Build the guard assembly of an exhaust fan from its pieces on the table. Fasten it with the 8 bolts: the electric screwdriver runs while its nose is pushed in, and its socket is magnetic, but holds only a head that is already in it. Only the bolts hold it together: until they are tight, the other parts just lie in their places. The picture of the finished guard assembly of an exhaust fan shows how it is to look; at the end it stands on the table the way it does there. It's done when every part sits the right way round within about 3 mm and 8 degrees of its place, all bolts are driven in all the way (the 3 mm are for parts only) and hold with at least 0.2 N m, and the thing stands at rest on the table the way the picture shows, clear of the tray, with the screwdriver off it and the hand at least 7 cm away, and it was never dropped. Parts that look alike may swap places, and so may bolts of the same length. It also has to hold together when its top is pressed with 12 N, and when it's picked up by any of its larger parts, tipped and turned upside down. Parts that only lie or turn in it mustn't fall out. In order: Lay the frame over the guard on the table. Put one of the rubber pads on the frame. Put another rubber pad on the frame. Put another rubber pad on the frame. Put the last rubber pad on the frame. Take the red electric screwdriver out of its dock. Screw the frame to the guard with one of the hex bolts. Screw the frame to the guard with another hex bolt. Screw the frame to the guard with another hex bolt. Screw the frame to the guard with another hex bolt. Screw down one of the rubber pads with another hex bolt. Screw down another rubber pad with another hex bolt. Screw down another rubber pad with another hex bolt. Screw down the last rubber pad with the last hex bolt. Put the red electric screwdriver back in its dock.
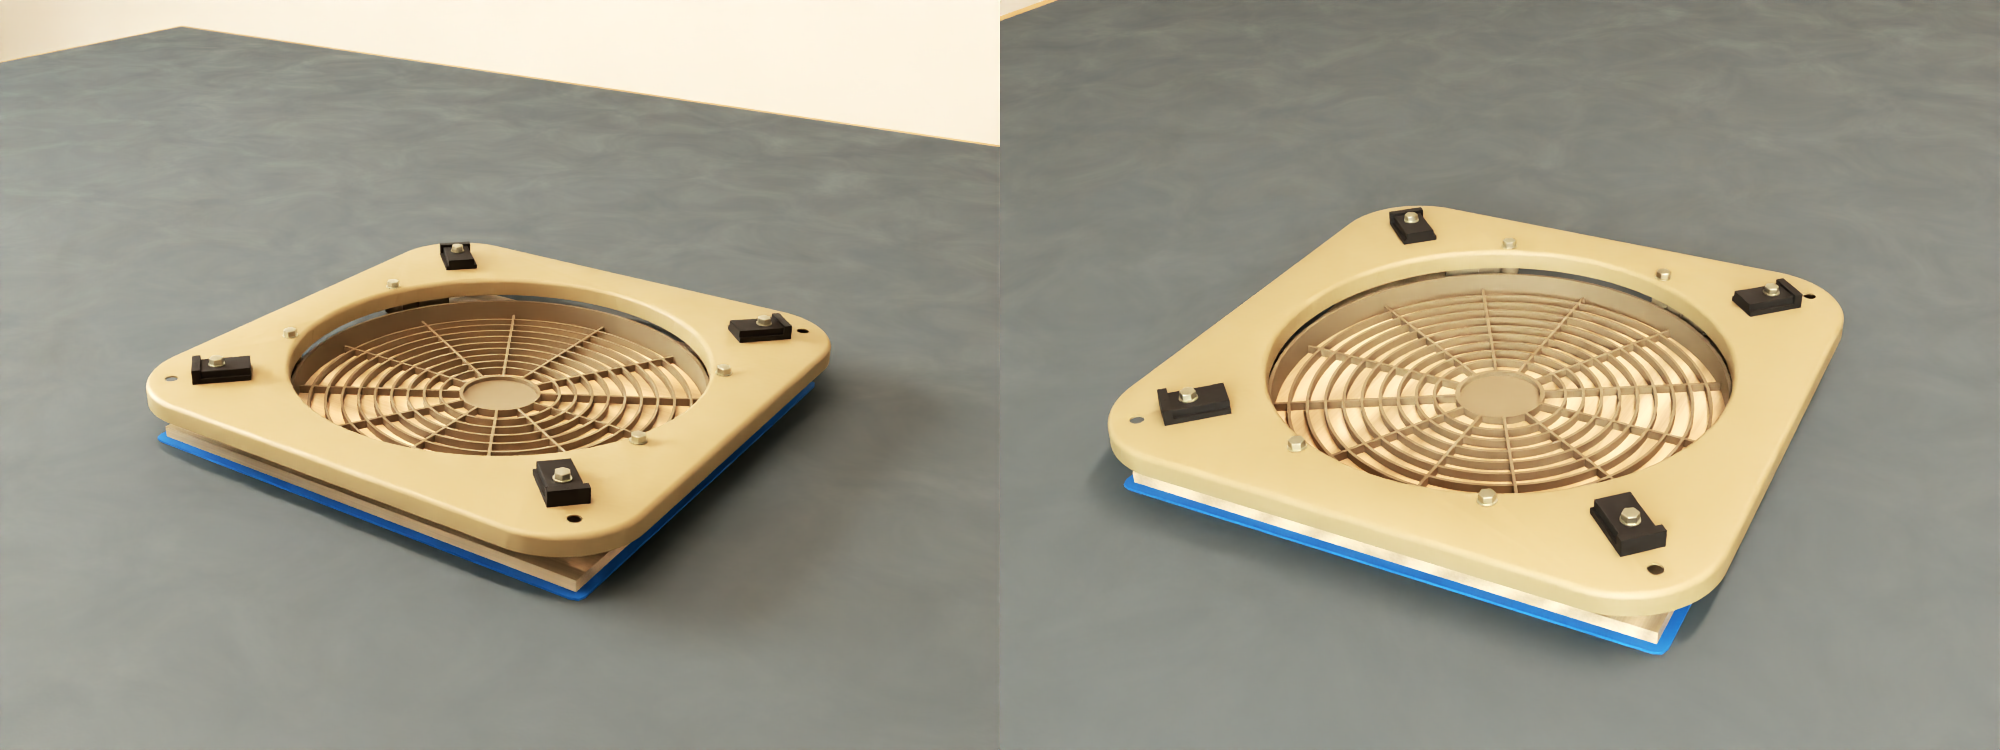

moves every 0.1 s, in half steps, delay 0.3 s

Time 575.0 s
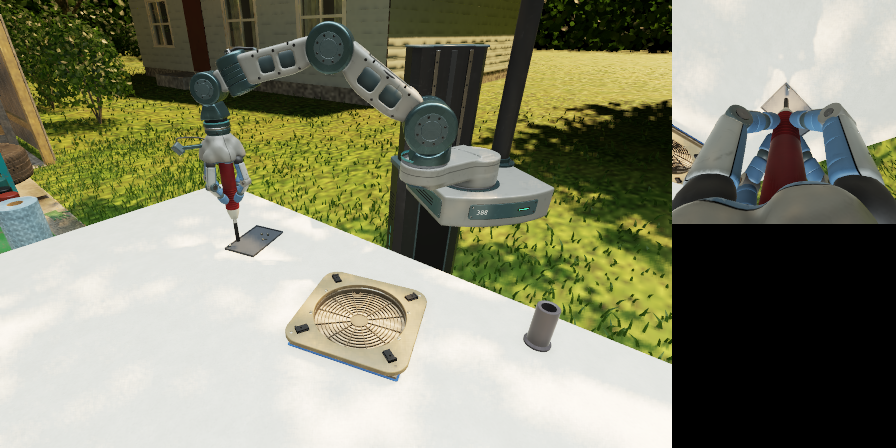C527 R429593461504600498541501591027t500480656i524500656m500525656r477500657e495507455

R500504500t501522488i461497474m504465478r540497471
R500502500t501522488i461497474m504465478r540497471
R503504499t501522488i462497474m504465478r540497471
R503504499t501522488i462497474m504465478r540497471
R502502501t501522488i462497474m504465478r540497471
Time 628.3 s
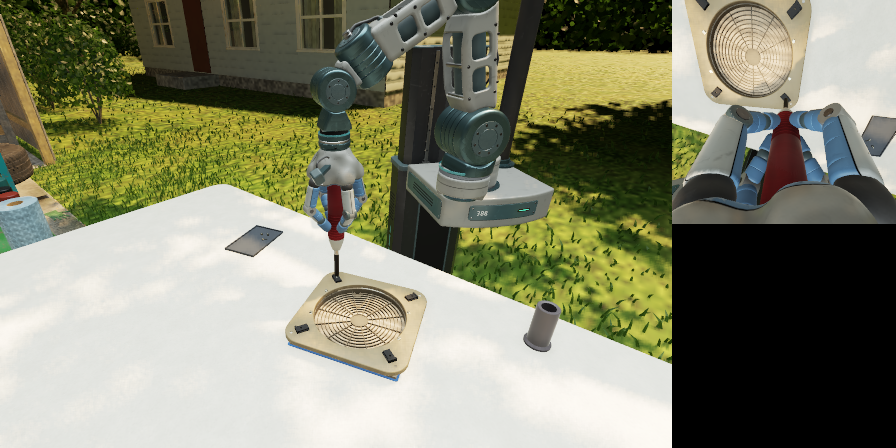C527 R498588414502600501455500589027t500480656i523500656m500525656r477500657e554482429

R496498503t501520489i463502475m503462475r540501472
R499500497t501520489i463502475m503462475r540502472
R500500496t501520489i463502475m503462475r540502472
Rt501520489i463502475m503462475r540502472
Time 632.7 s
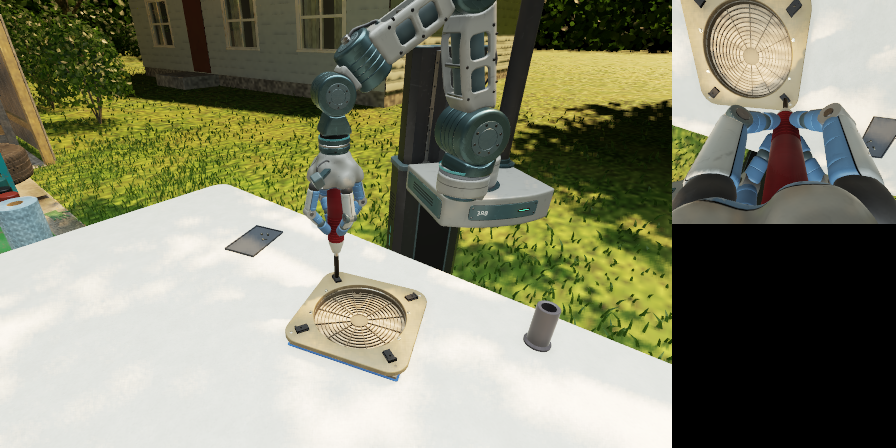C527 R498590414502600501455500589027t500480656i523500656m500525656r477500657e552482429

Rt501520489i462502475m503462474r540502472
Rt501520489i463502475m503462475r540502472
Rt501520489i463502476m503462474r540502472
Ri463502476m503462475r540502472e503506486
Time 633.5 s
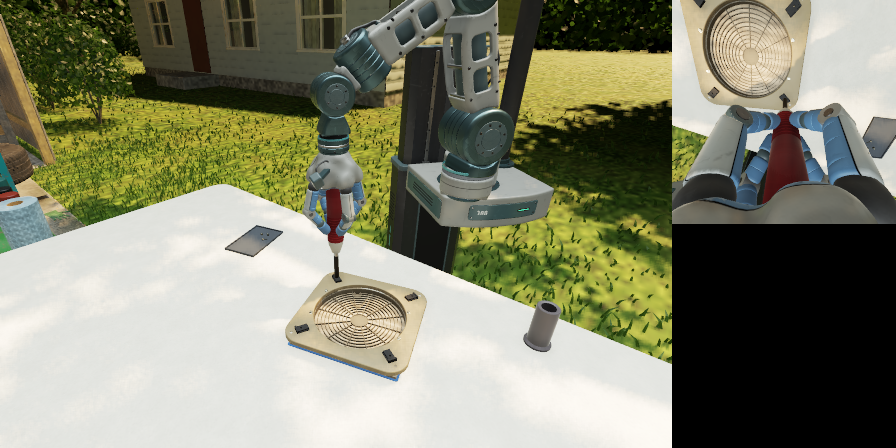C527 R498590414502600501455501589027t500480656i523500656m500525656r477500657e553483427

Rt500503499i490502496m503488495r514502493
Rt500502500i492502498m503492497r511502496
Rt500501500i494502498m502494498r508501497
R502506501i496502499m502496499r507501498
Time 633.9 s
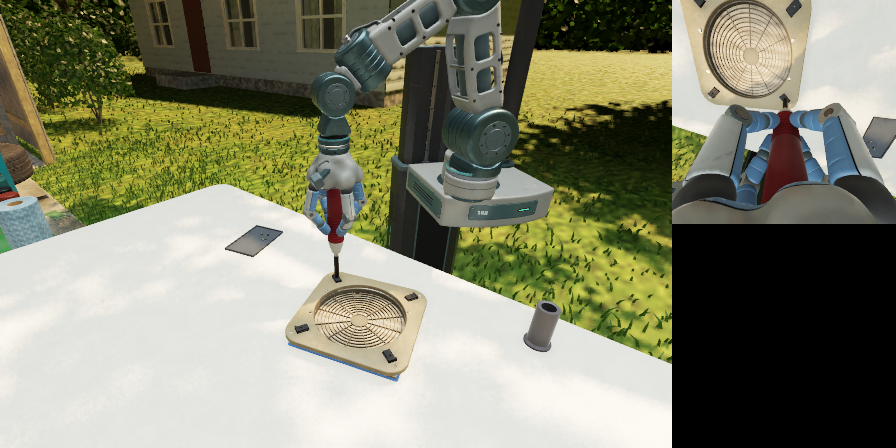C527 R498590414502600501455500589028t500479657i524500657m500526656r477500657e553483427

Rt500500499i497502499m501497499r506501498
Ri498501499m501498499r505500498
Rt500499500i498501499m501498499r504500498
Rt500500501i498501500m501499500r504500499
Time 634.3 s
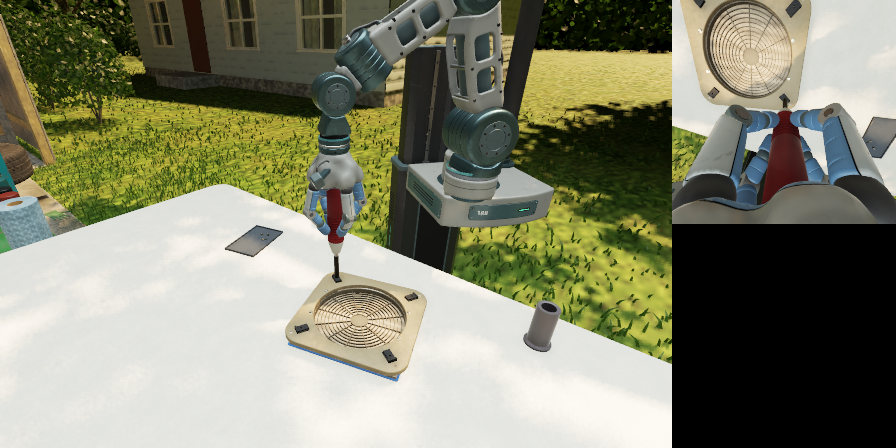C527 R498590414502600501455500589030t500478657i525500657m500527657r476500658e553483427

Ri498501500m501499500r503500499
Ri498501500m501499500
R500506500i498501499m501499500r503500499
Ri498501499m501499500
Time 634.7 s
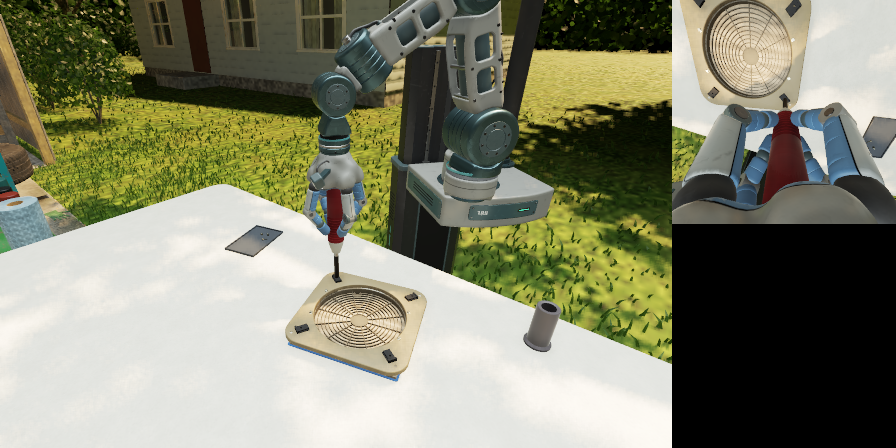C527 R498590414502600501455500589032t500477657i526500657m500527657r476500657e553483427

Rm501499500r502500500
Rm501499500
Rm501499500
Rt500504498i494501498m501495498r507500497
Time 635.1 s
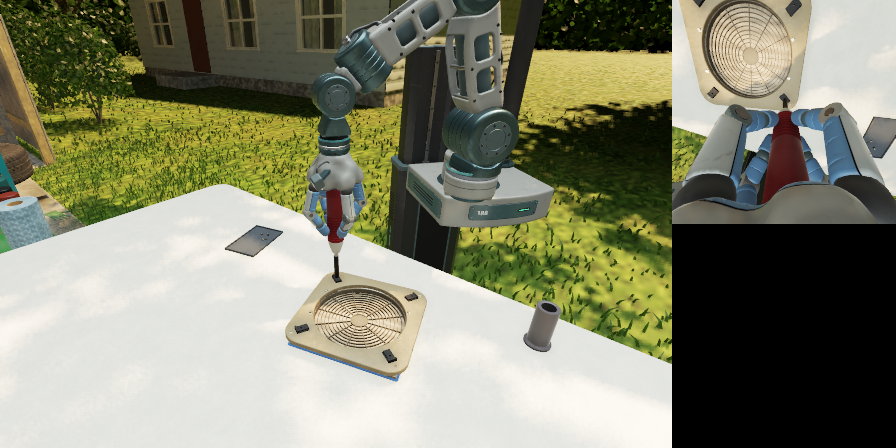C527 R498590414502600501455500589032t500477658i526500657m500528657r476500657e553483427

Rt500512494i481501491m501482492r520500490
R503506499t500521489i468501482m501469483r533500481
Rt500525485i461501475m501462476r540500474
Rm501463476
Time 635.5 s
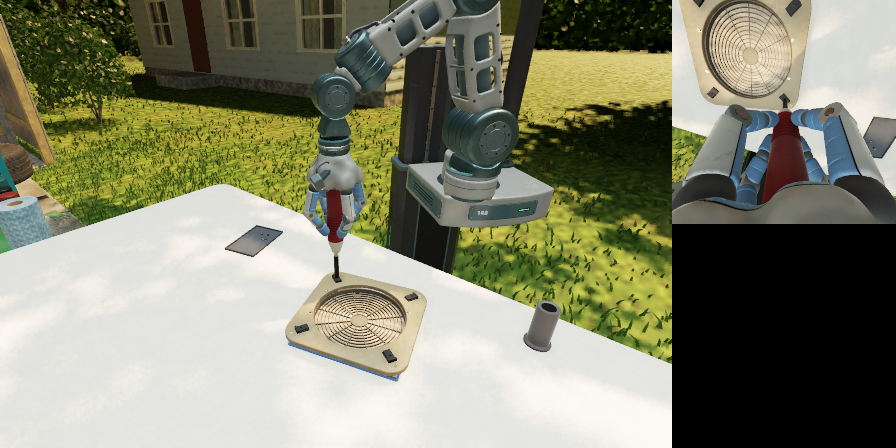C527 R498590414502600501455500589030t500478657i525500657m500527657r476500657e553483427

R500504500m501463476
Rm501463476
Rm501463477
Ri462501475m501463477
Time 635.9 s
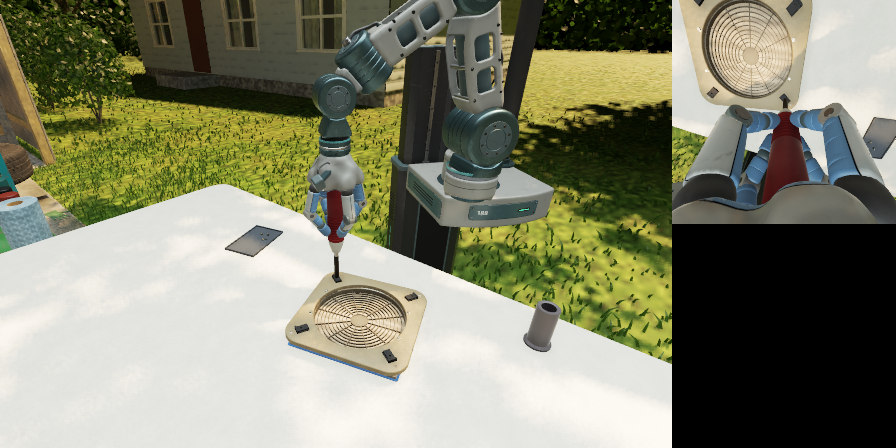C527 R498591414502600501454500589028t500479656i524500656m500526656r477500657e553483427

Ri462501475m501463477
Ri462501475m501463476
R499496502i462501475m501463476
R497476505500504500500i462501475m501463476
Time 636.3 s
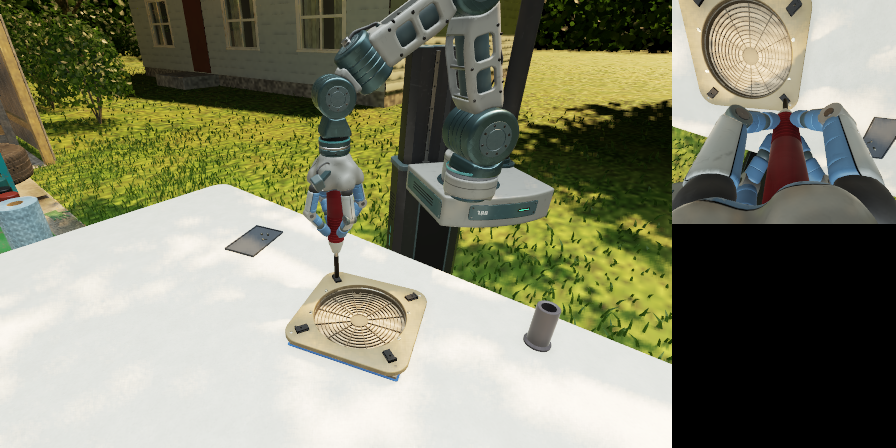C527 R498591414502600501455500589028t500479656i524500656m500526656r477500657e553483427

R486464518500512500500i462501475m501463476
R462468546500526500500i462501475m501463476
R441484568500540500500i462501475m501463476
R431500579500548500500i462501475m501463476
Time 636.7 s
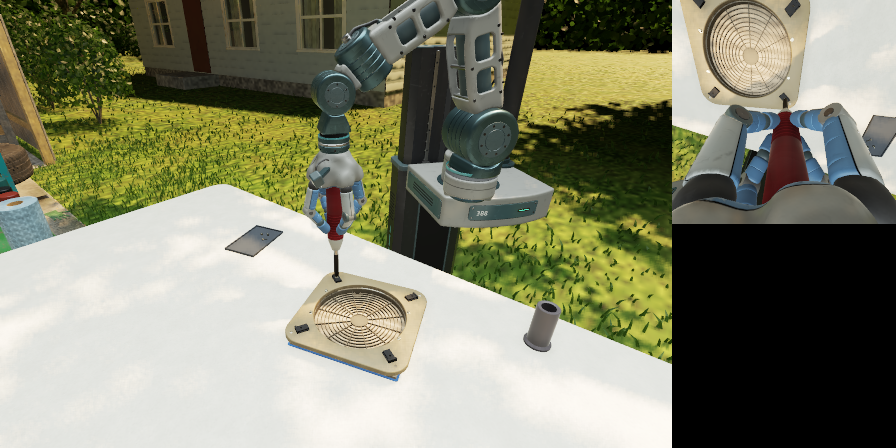C527 R497587415502600501458500591028t500479656i524500657m500526656r477500657e554482428

R428504580502550501500i462501475m501463476
R430506581502550501500m501463476
R429504582502550501500m501463476
R432502582500550500500i462501474m501463476
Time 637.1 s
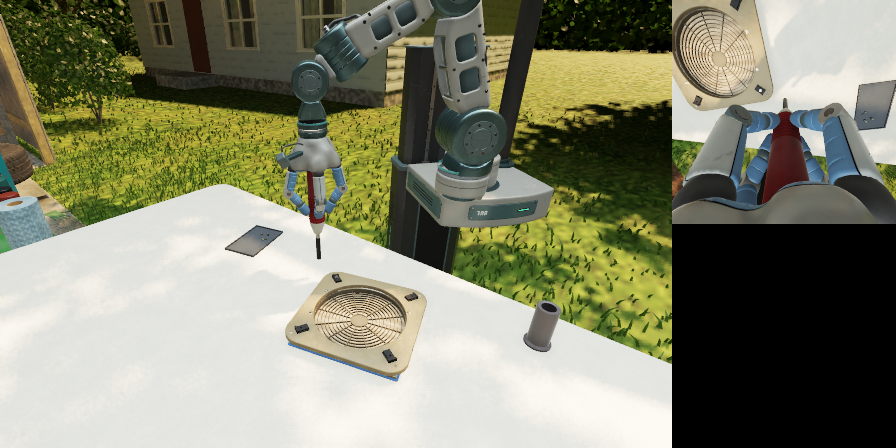C527 R483586430502600500488500599028t500479656i524500656m500526656r477500657e544484433

R434500578499548502500i462501474m501463476
R434498578501548503500i462501474m501463476
R434498578501548503500i462501474m501463476
R433498580502550501500i462501474m501463476
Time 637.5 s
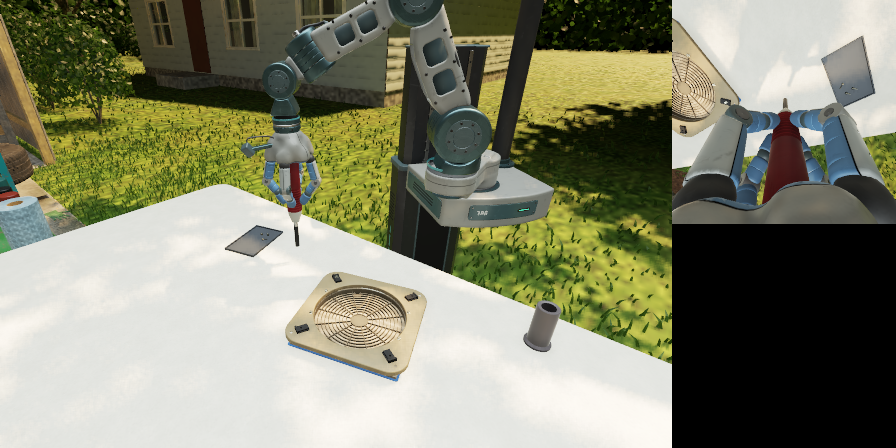C527 R469587447503600499524500597028t500479656i524500656m500526656r477500657e530487440

R434498581500548500500i462501474m501463476r538501474
R436500582499548502500i462501474m501463476r538501474
R443504574501544503500i462501474m501463476r538501474
R457512556501534503500i462501474m501463476r538501474
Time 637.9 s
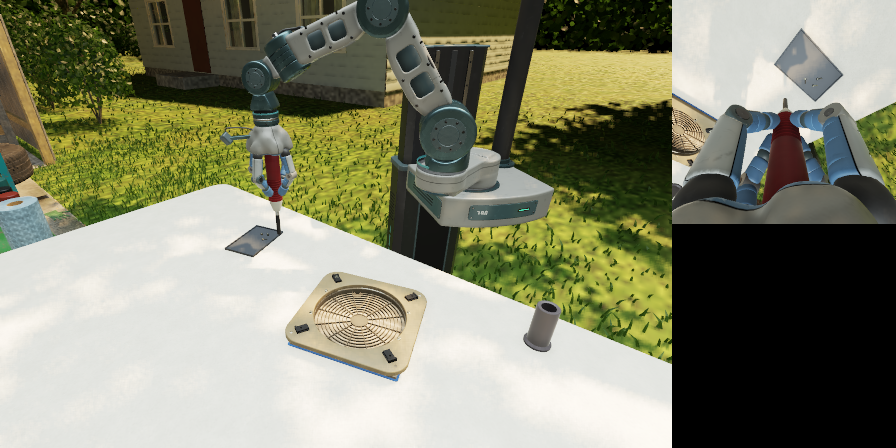C527 R455587463503600499557499582028t500479656i524500656m500526656r477500657e517493449

R470518536502524501500i462501474m502463476r538501474
R484520517i462501474m502463476r538501474
R496520503i462501474m502463476r538501474
R502514496499500502500i462501474m502463476r538501474
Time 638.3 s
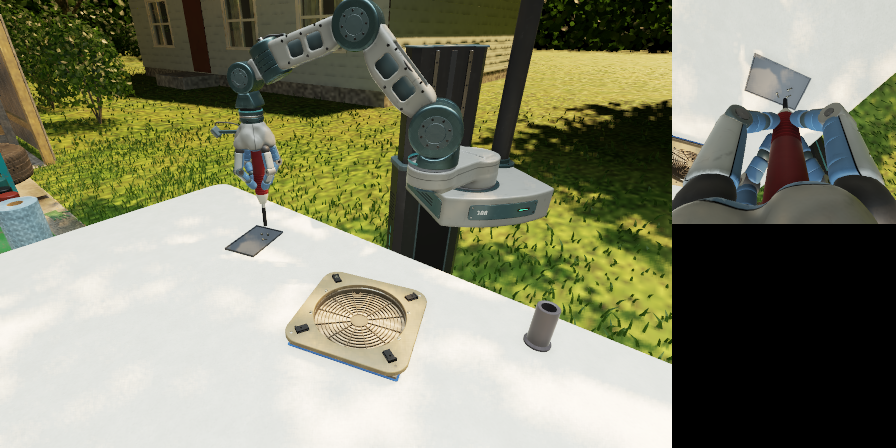C527 R446589475502600499575499566028t500479656i524500656m500526656r477500657e510497456

R502508496i462501474m502463476r538501474
R501504498i462501474m502463476r538501474
Ri462501474m502463476r538501474
R502498501i462501474m502463476r538501474
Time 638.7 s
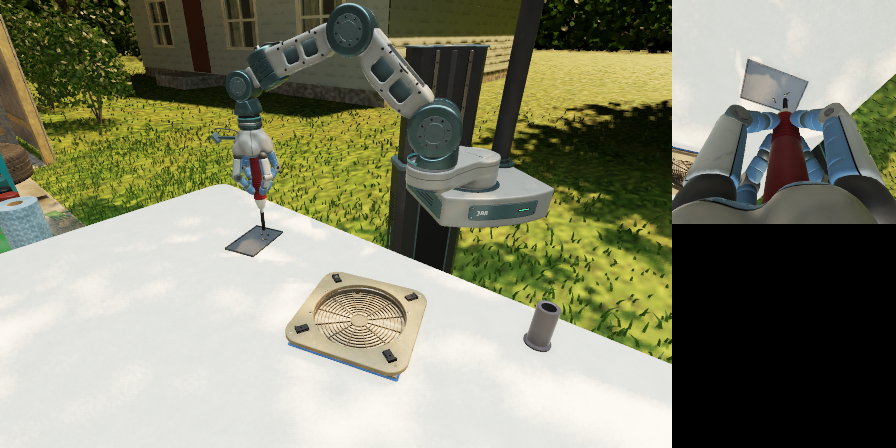C527 R444594476502600499577500564028t500479656i524500656m500526656r477500657e507500458

Ri461501474m502463476r538501474
Ri461501474m502463476r538501474
R500498500i461501474m502463476r538501474
Ri461501474m502463476r538501474
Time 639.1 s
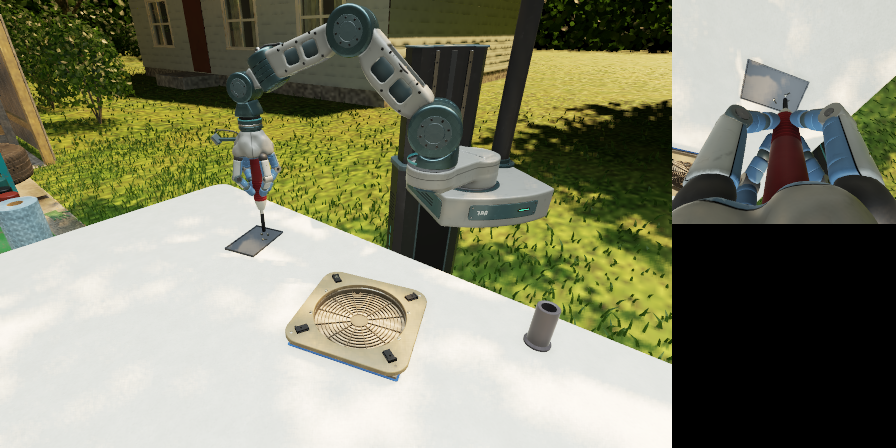C527 R444594476502600499577500564028t500479656i524500656m500526656r477500657e507500458

Ri461501474m502463476r538501474
Ri461501474m502463476r538501474
Ri461501474m502463476r538501474
Ri461501474m502463476r538501474
Ri461501474m502463476r538501474
Ri461501474m502463476r538501475
Ri461501474m502463476r538501475
Ri461501474m502463476r538501475
Ri461501474m502463475r538501474
Ri461501474m502463476r538501475
Ri461501474m502463476r538501475
Ri461501474m502463476r538501475
Ri461501474m502463476r538501475
Ri461501474m502463476r538501475
Ri461501474m502463476r538501475
Ri461501474m502463476r538501475
R498498499i461501474m502463476r538501475
R490500502i461501474m502463476r538501475
R486502501i461501474m502463476r538501475
R488504501t501523487i461501474m502463476r538501475
R496504500i461501474m502462476r538501475
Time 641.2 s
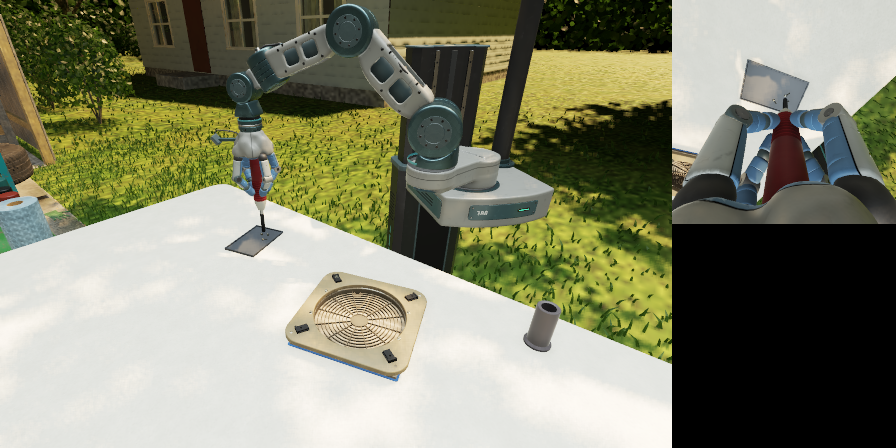C527 R444594476502600499577500564028t500479656i524500656m500526656r477500657e506500458

R500502500i461501474m503462476r538501475
Ri461501474m503463476r538501475
Ri461501474m503463476r538501475
Ri461501474m503463476r538501475
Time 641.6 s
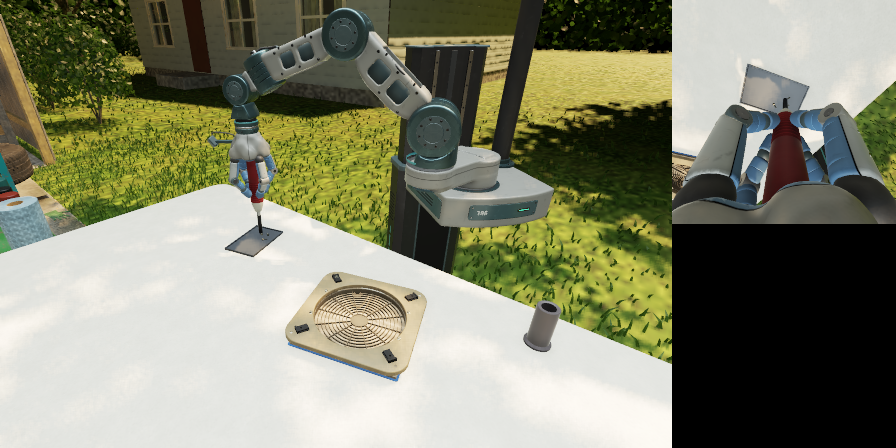C527 R442596476502600499577500564028t500479656i524500656m500526656r477500657e505502459

Ri461501474m503462476r538501475
Ri461501474m503462476r538501475
Ri461501474m503462476r538501475
Ri461501474m503462476r538501475
R500498500i461501474m503462476r538501475
R500500500i461501473m503462475r538501475
Ri461501473m503462475r538501475
R501500498i461501473m503462475r538501475
R493500492500488500500i461501473m503462475r538501475
R483500482500474500500i461501473m503462475r538501475
